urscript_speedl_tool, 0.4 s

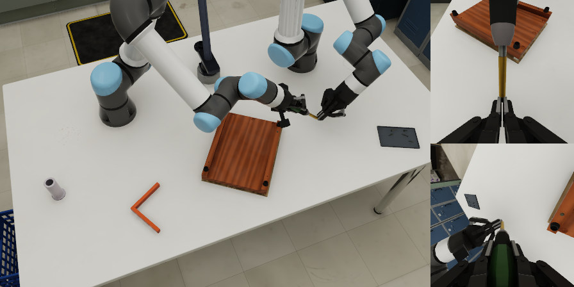R 291 1043 839, 66 71 25, -75 64 18, 28. L 410 1138 882, -55 81 -21, -35 0 94, 2. Camera 1228, 0 83 55, 100 0 0

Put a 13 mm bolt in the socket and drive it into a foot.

speedl(in_tool([0.000, 0.000, 0.000, 0.00, 0.00, 0.00]), a=5) # right
rq_move(255) # right
speedl(in_tool([0.002, -0.002, 0.001, 0.00, -0.01, 0.00]), a=5) # left
rq_move(203) # left
